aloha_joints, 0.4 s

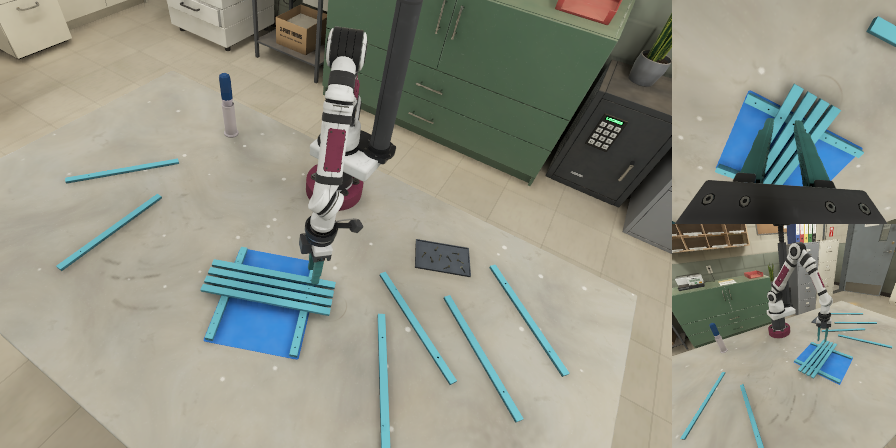R joints -26 31 119 -15 34 66, 318 143 62, 3 -4 -100, 69 73 0, 30. Camera 809 436 902, -59 -30 -75, -54 84 9
[-0.457, 0.536, 2.082, -0.256, 0.595, 1.149, 0.37]

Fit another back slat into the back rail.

[-0.682, 0.637, 1.884, -0.365, 0.645, 0.972, 0.37]
